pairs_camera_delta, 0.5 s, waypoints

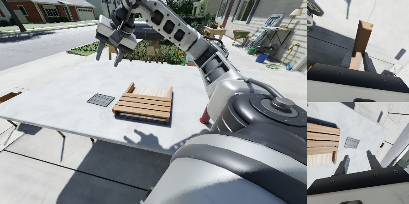R -170 -157 388, -59 49 64, -78 -15 -60, 52. L -699 302 136, 0 77 64, -100 -5 6, 32. Base. Head -48 40. Camera 431, 0 -77 -64

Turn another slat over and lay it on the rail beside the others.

R: position x=-13 y=+4 z=-13 rotation rx=-10.5 ry=-0.8 rz=+4.6 | L: position x=+42 y=-34 z=+22 rotation rx=+9.1 ry=+7.6 rz=-1.9 grip=-32 | base forward=+0 left=+0 turn_left=+0.0 | head pan=+0.1 tilt=+0.0
